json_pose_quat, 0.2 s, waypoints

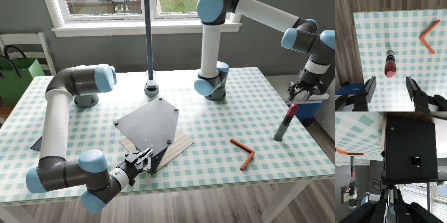R 632 -35 923, -75 63 -20, -64 -77 -1, 8. L 469 662 1040, -1 -1 -100, -4 -100 1, 60. Camera 1165 -8 1638, -74 7 -67, 9 100 1
{"right": {"position": [0.632, -0.035, 0.923], "rotation": [0.216, -0.729, 0.261, 0.594], "gripper": 0.008}, "left": {"position": [0.469, 0.662, 1.040], "rotation": [0.003, 1.000, -0.018, -0.004], "gripper": 0.060}}

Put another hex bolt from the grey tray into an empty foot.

{"right": {"position": [0.632, -0.035, 0.922], "gripper": 0.006}, "left": {"rotation": [0.003, 1.000, -0.017, -0.003]}}
